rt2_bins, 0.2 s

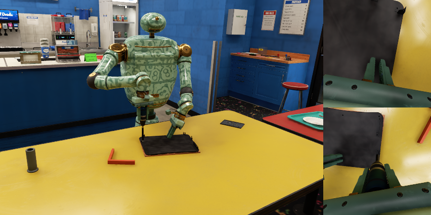R 475 -191 162, 2 1 -100, 18 -98 -1, 36. L 472 -24 30, -7 -42 -90, -99 17 0, 12. Base. Camera 1794 -624 661, -88 36 -30, 37 93 3

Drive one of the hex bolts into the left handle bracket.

0 129 127 127 128 128 128 254 128 128 128 128 128 128 228 128 128 128
